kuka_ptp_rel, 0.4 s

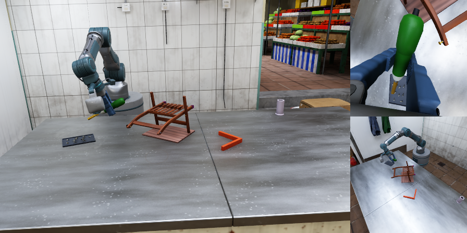R joints 1 48 64 18 86 80, 653 71 138, -29 32 -90, 96 13 -26, 25. Torso joints 55. Base. Camera 1924 324 534, -95 3 -32, 5 100 -3

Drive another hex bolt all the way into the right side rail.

PTP_REL {A1 2.71, A2 4.67, A3 -0.01, A4 0.72, A5 -3.70, A6 -0.87}
GRIP(0.0)
